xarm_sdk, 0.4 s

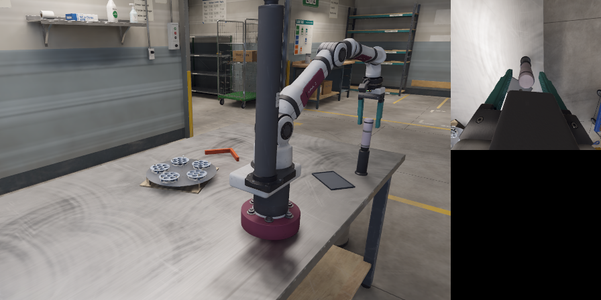R -84 -546 207, -2 -11 -99, -98 18 0, 58. Camera -425 704 510, 61 -72 -33, -77 -64 -1
arm.set_servo_cartesian([-83.6, -546.2, 207.4, -180.0, -6.5, -100.1])
arm.set_gripper_position(617)

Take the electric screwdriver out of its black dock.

arm.set_servo_cartesian([-83.6, -544.6, 162.5, -180.0, -6.7, -100.2])
